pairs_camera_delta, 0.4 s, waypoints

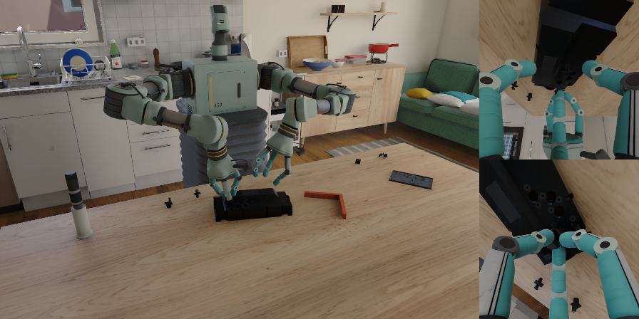R -35 113 1088, 19 84 51, -78 45 -44, 11, tips 0 -16 146, 9 4 143, -13 7 145. L 88 53 1130, -40 89 21, 76 45 -46, 63, tips 0 40 147, 34 -20 147, -34 -19 147. Base. Camera 625, -1 -91 -41

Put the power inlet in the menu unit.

R: position x=+2 y=+5 z=+2 rotation rx=+1.1 ry=-0.6 rz=-1.0 grip=-11 thumb thumb_x=-1 thumb_y=+6 thumb_z=-2 index index_x=-2 index_y=-1 index_z=-1 middle middle_x=+4 middle_y=-6 middle_z=-3 | L: position x=+0 y=+0 z=+0 rotation rx=+0.0 ry=+0.1 rz=+0.1 grip=-1 thumb thumb_x=+0 thumb_y=+0 thumb_z=+0 index index_x=+0 index_y=+0 index_z=+0 middle middle_x=+0 middle_y=+0 middle_z=+0 | base forward=+0 left=+0 turn_left=+0.0
